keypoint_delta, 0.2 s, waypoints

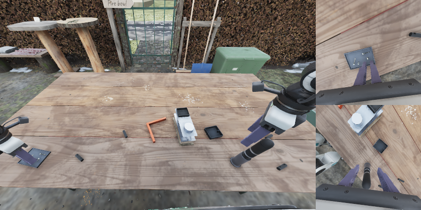R 352 378 200, 0 100 0, 73 0 69, 70. L -602 546 163, -4 99 -14, 96 0 -28, 14. Base. Head -3 46. Camera 583, 0 72 69, 100 0 0

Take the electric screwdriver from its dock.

R502502497510500510490500490 E501500
